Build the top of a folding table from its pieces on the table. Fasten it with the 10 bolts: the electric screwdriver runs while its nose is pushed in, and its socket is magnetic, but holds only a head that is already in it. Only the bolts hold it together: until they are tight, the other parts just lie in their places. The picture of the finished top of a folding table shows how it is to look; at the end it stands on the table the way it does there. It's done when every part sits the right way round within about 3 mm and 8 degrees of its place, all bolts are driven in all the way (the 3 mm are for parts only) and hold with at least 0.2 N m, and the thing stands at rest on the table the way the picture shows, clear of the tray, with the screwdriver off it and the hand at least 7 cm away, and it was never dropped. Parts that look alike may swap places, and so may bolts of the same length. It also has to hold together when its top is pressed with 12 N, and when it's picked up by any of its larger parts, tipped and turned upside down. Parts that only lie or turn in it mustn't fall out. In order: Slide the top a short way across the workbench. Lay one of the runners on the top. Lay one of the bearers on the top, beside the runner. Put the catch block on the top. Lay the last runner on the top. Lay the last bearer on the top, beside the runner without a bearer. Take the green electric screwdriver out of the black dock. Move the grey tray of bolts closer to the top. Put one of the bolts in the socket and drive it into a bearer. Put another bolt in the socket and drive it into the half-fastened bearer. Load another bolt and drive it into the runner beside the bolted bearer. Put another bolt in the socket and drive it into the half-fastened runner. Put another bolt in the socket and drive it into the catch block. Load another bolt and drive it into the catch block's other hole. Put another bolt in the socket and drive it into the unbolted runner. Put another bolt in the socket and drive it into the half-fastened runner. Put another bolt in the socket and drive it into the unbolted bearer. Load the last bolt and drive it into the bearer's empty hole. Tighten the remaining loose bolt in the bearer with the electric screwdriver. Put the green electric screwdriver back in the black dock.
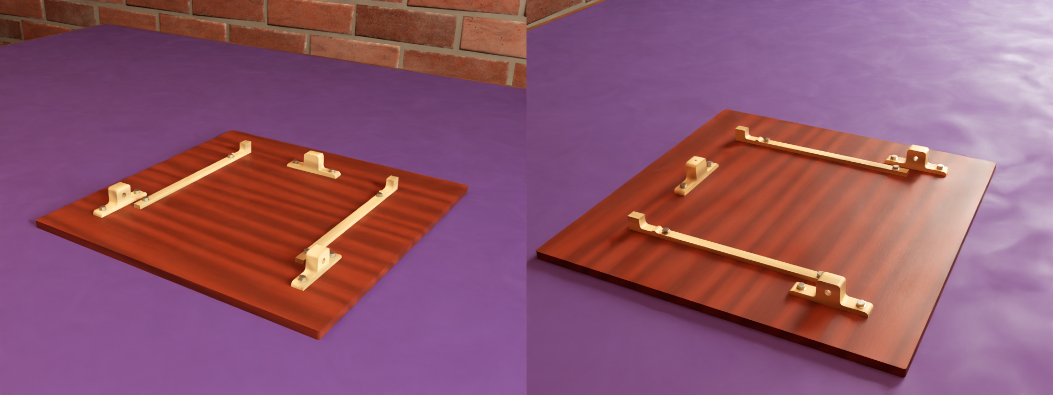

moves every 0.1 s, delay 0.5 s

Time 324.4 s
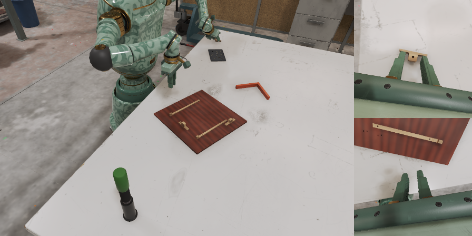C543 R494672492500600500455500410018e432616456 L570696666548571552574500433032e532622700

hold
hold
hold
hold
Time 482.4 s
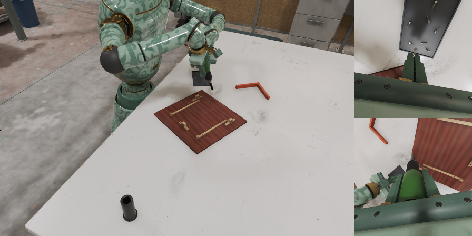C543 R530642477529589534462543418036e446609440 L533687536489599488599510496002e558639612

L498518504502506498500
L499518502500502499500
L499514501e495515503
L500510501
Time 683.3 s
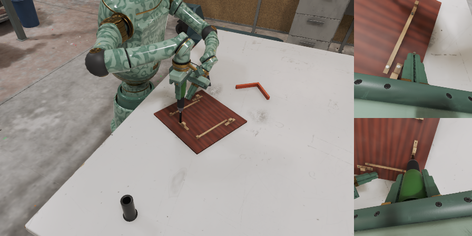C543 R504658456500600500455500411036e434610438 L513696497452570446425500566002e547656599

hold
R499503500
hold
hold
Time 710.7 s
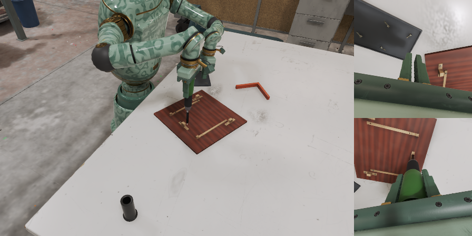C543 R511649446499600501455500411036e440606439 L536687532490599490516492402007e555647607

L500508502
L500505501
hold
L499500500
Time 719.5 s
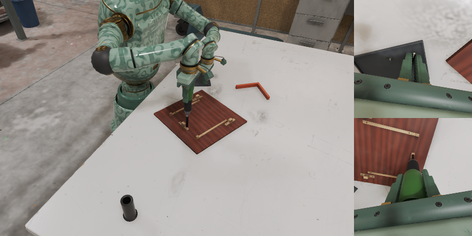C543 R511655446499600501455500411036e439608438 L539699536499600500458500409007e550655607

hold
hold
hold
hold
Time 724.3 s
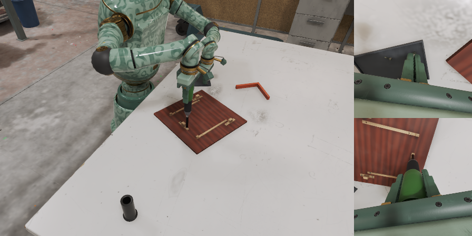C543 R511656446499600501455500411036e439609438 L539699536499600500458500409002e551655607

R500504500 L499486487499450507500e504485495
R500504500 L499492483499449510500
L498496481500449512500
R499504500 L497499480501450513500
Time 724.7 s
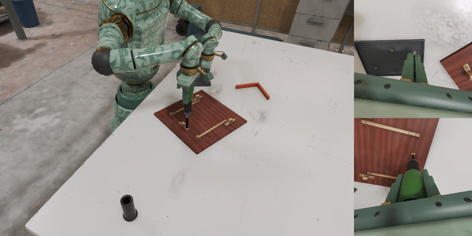C543 R511657446500600501455500411036e439610438 L539693536499600500484500401002e553649606

L498499478502450514500
R499504500 L498500478504450515500e498501493
R499504500500500500500 L498500479506450516500
L497500479507451517500
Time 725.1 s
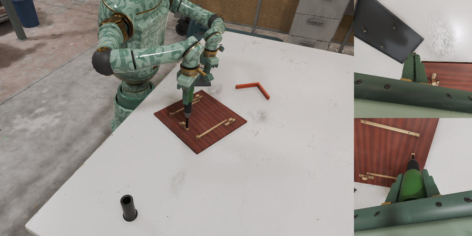C543 R511658446499600500455500411036e440610438 L538687531491599495552501415002e556642604

L498499479509453518500
L499500478510453520500
R499504500 L499500478512453521500
R499504500 L499499480514454521500
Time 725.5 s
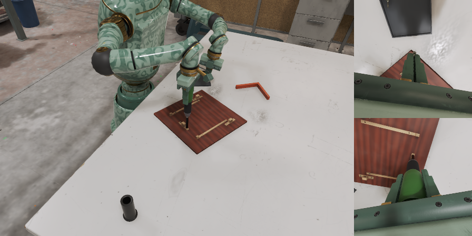C543 R511658446500600500455500411036e439610438 L538687522477597487594519473002e555640601

R499504500 L498498480515456522500
L498499479517457523500
L498500479518458524500
R499504500 L498500479519460525500
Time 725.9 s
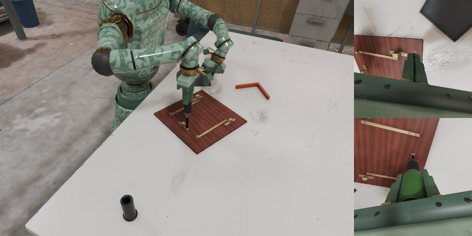C543 R511658446500600500455500411036e439610438 L536687513464591479580542543002e554640597

L498501480518464524500
L497505482517469521500
R499504500 L496509485513476516500
L495513489509485510500
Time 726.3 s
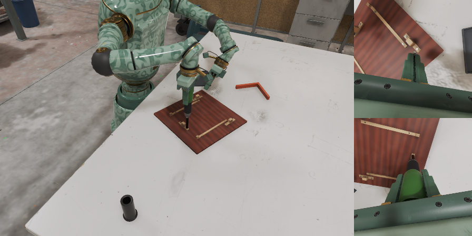C543 R511658446500600500455500411036e439610438 L536687504452583471519542588002e552639592

R499504500 L495516492505492506500
L495517495
L496514497500499500500
L498509499
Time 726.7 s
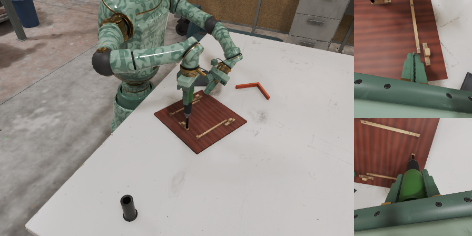C543 R511658446499600500455500411036e440610438 L535688496442573464459513590002e548639585

L499506500
R499504500 L500504500
R499504500 L500504500
hold
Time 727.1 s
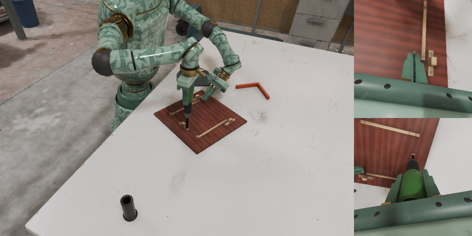C543 R511658446500600500455500411036e439610438 L532694492440570462445499584002e544643581

hold
hold
hold
hold
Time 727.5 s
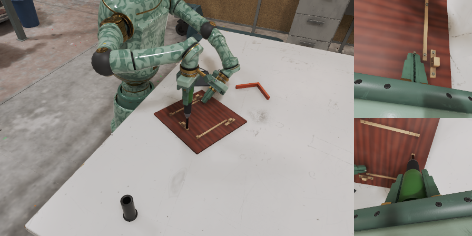C543 R511658446500600500455500411036e439610438 L532696492440570461445500584002e543644581

hold
hold
hold
hold
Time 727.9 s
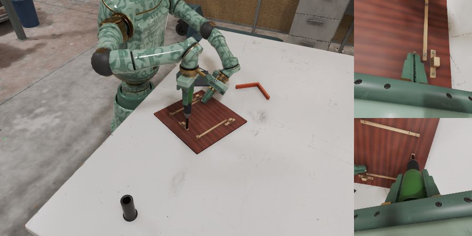C543 R511658446500600500455500411036e439610438 L532696492440570461445500584002e543644581

hold
hold
hold
hold
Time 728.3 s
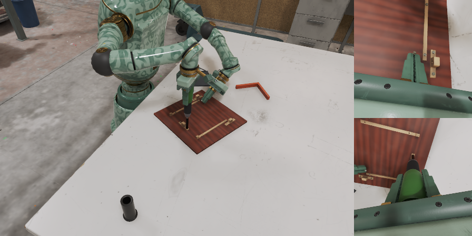C543 R511658446500600500455500411036e439610438 L532696492440570461445500584002e543644581

hold
hold
hold
hold
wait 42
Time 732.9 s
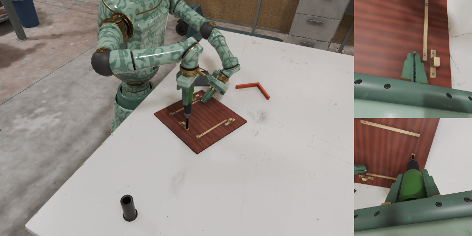C543 R511658446500600500455500411036e439610438 L532696492440570461445500584002e543644581

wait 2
R499503500
R499502500
R499499500
R500496500
R500491501
R500483502500499500500
R500477508501500498500 L500503501500500500500
R501477514503500495500 L499501501500500501500
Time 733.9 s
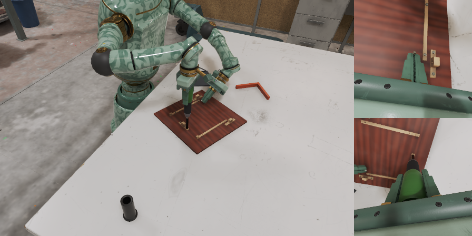C543 R511658446500600500455500411036e439610438 L532696492440570461445500584002e543644581

R502477523505500492500 L499498501499500502500
R502478531506500490500 L500494501498500503500
R503480540508500488500 L500489501496500505500
R504484546509500487500 L500486501495500506500
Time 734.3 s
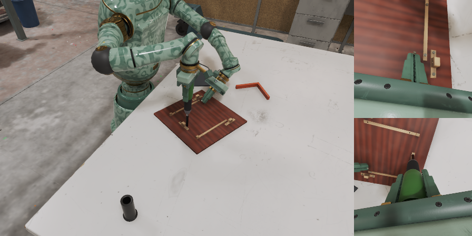C543 R511653447500600500456500410036e440608438 L532696492440570461445500584002e544644581

R504488544509500487500 L500485501495500507500
R504491539508500488500 L500486501495500507500
R503494531507500491500 L500488500496500507500
R503496522505500494500 L500491501497500505500e496506500
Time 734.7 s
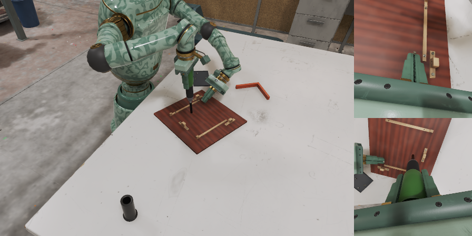C543 R512644458513599508456513411036e436606438 L532695492438567459445500584002e544645581

R502499513503500496500 L500494501498500503500
R501501507 L500497501499500502500
L499498500
hold
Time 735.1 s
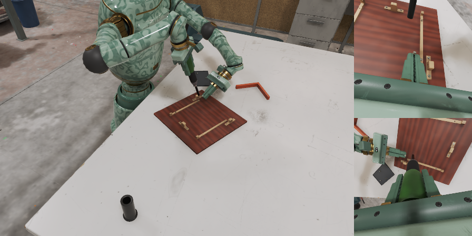C543 R514640476530593519460531414036e433607438 L532689492431557455445500583002e545645584

hold
hold
hold
hold
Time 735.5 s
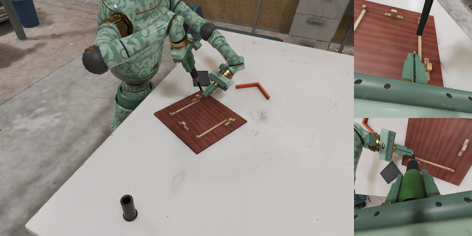C543 R515640480535591523462536415036e432608438 L532687492429553453445499583002e544647584

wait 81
R500499501
R501501502
R502504503
R503509504
R504512504
R504512504
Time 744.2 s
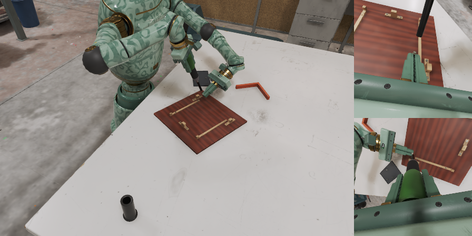C543 R515640480535591523462536415036e432608438 L532687492429553453445499584002e543647583

R503509504
R503507504 L500499501
R502506502
R502505502
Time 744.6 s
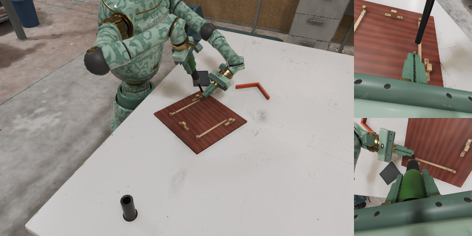C543 R516644481535591523462536415036e434609438 L532687492429553453445499584002e543647583

R501504502
R501503502500500500500
R500502501
hold
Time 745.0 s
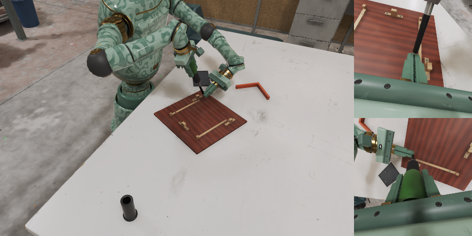C543 R518648483535591523462536415036e435611438 L533687492429553454445499583002e544647583

hold
R499498501
R498496500 L498496499
R498496500
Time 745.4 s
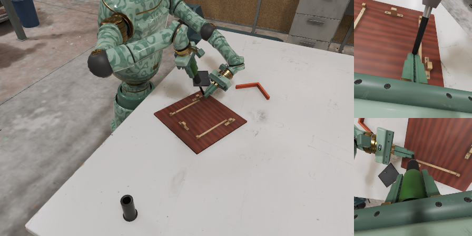C543 R518649483535591523462536415036e436611438 L533687492429554454445499583001e544647584

hold
hold
hold
hold
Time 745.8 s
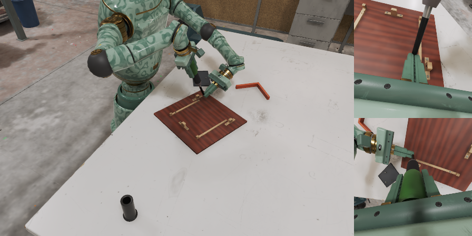C543 R518649483535591523462536415036e436611438 L533687492429553454445499584001e544647584

hold
hold
hold
hold
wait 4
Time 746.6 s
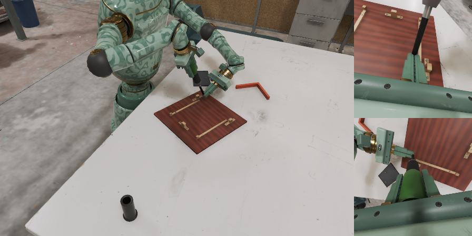C543 R518648483535591523462536415036e435611438 L532687492429553454445499584001e544647583

hold
hold
hold
hold
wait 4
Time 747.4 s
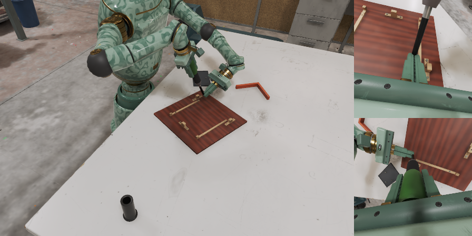C543 R518648483535591523462536415036e436611438 L532687492429553454445499584001e544647583

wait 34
L499500500499500500514
L499500500499500500507
L500499501500500500500
L500499501
hold
hold
L500499501
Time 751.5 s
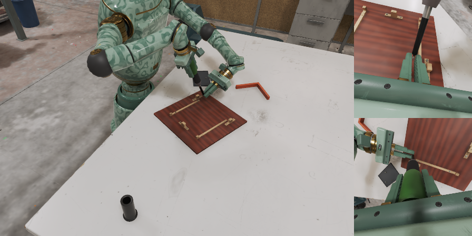C543 R518648483535591523462536415036e436611438 L532687492429552453445500584016e543647583

R499497500 L501497502
R498495498 L503495505500501499500
R498492495500500500500 L505494511499502495500
R499491490499500502500 L506495519499505490500
R502492482497500504500e503492501 L507496530498509483500
R504495474496500505500 L506498540498514477513e520494535
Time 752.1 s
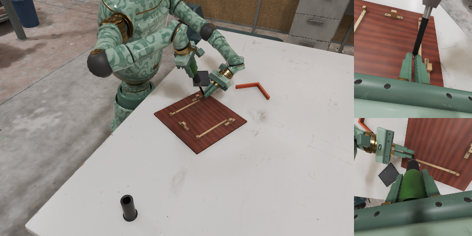C543 R518648483535591523462536415036e436611438 L532687492429553453445500584007e544647584

R507496466495500507500 L505501549498520470500
R509499461494500509500 L504505554500524467500
R510499457493500510500 L503504556502527466500
R510499456493500510500 L503504558504529467500
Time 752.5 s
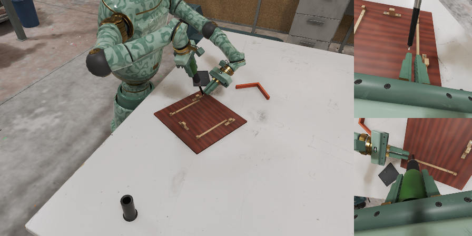C543 R518646480533592523461535415036e435610438 L534685496431557455448505585007e547646589

R510499455493500509500 L504504556506530470500
R510501457492500509500 L504505552508529473500
R508503462493500508500 L504507544509525478500
R506504470494500506500 L503510534508519484500
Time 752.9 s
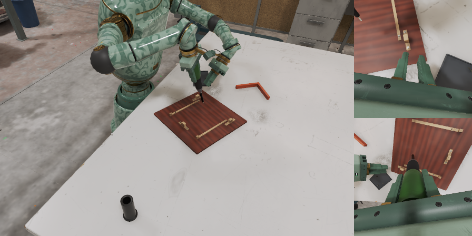C543 R521645466523596516458525413036e440608439 L537685516450581469478523595020e556642605

R505505479496500504500 L502512522506513490500
R503505487497500503500 L501511513504507494500
R501504494 L500509506
R499502499 L499506502501501499500
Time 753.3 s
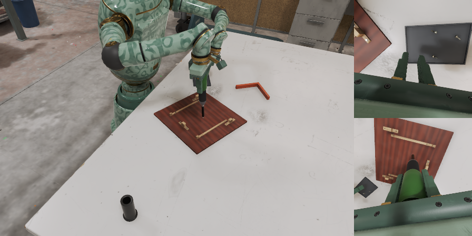C543 R525646447508599507456510411036e450605441 L539688539483598489528515595020e560634616

hold
hold
hold
hold
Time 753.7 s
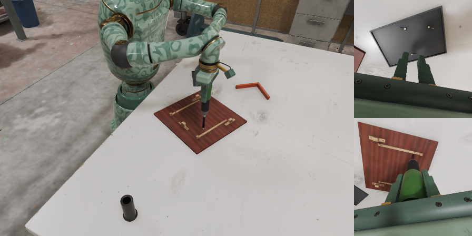C543 R527648437500600501455501410036e456605442 L540692549499600499548501588020e561633619

hold
hold
hold
hold
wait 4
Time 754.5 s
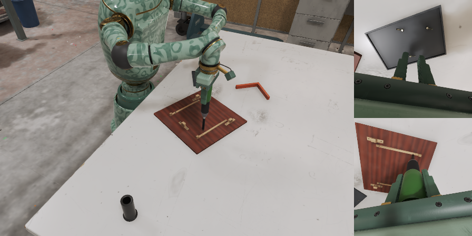C543 R527649437500600501456500410036e456606442 L540694550500600500549500587020e561633619

hold
hold
hold
hold
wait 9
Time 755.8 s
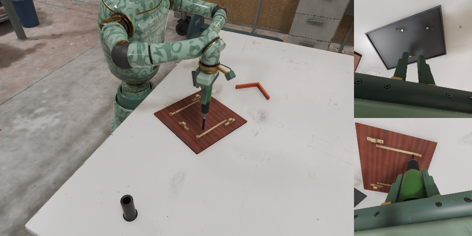C543 R527649437500600500456500410036e456606442 L540694550500600500549500587020e561633619

hold
hold
hold
hold
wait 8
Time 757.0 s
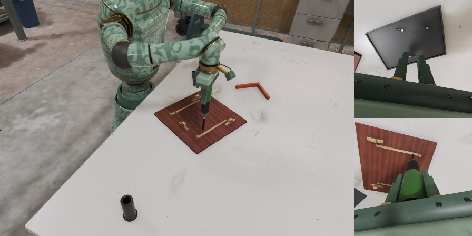C543 R527649437500600500456500410036e456606442 L540694550500600500549500587020e561633619

hold
hold
hold
hold
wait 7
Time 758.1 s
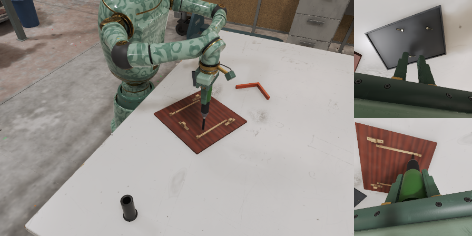C543 R527649437500600501456500410036e456606442 L540694550500600500549500587020e561633619

hold
hold
hold
hold
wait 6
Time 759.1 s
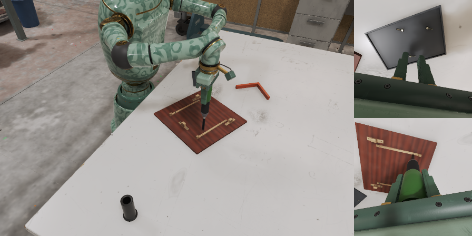C543 R527649437500600500456500410036e456606442 L540694550500600500549500587020e561633619

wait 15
R499501501 L500501500
R498505501 L500504500
R498508500 L500508500
R499508500 L500510501
R499506500 L500509501
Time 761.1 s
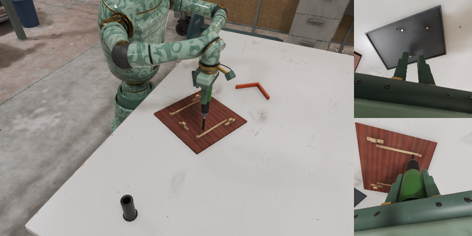C543 R527649437500600500456500410036e456606442 L540694550500600500549500587020e561633619

R499504501 L499507501
R499501501 L499504500
R499500500 L499502500
R500499500 L500501500
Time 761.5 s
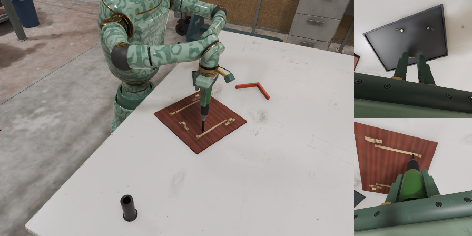C543 R527653437500600500456500410036e455607442 L540696549500600500549500587020e560635619

R500500500
R500500501
R499500500 L499500500500500500480
hold
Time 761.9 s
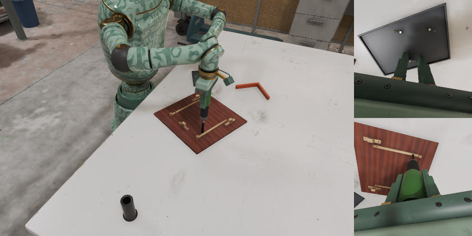C543 R527655437500600500456500410036e455608442 L540699549500600500549500587020e560637619

hold
R500498501 L500500501
hold
hold
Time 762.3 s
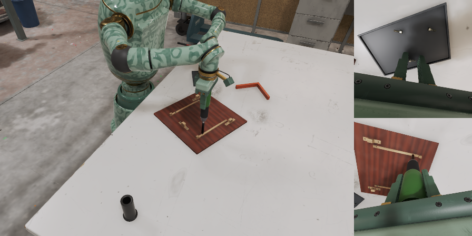C543 R527655437500600500456500410036e455609442 L540699549500600500549500587018e560637619

hold
L500498500e499503500
L499496500500501500500
L499494500500506500500
L499492501500512500500
L499494501500519500500
L499498501500525500500
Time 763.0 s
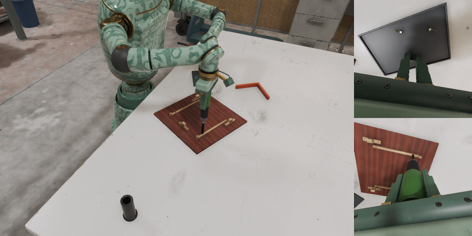C543 R527656437500600501456500410036e455609442 L540699549500600500549500587013e560637619

L499500501500528500500
L500500501499529500500
L499499501499529500500
L499499502500528500500
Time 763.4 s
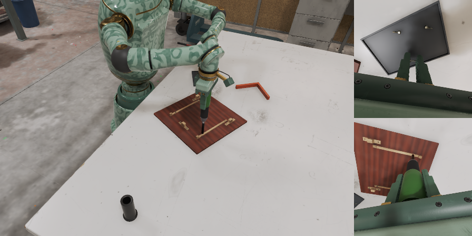C543 R527656437500600501456500410036e455609442 L540697549500600500559500580013e560637619

L499500502500528499500e498508501
Re500496500 L499500501500529499500
L499500501500528500500
L499500501500526500500
